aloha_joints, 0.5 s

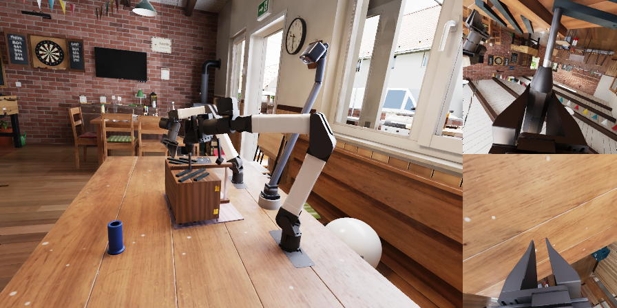R joints -36 32 70 73 69 -27, 405 -500 97, 29 23 -93, 11 96 27, 22. L joints 44 -16 112 5 92 2, 374 8 296, 74 -64 -21, 65 76 -2, 34. Camera 474 923 483, -28 -93 -24, -96 27 7
[0.762, -0.273, 1.962, 0.092, 1.613, 0.031, 0.46, -0.633, 0.555, 1.215, 1.270, 1.206, -0.465, 0.30]

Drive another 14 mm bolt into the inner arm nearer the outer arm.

[0.762, -0.277, 1.962, 0.090, 1.613, 0.031, 0.31, -0.813, 0.616, 1.171, 1.319, 1.345, -0.730, 0.30]
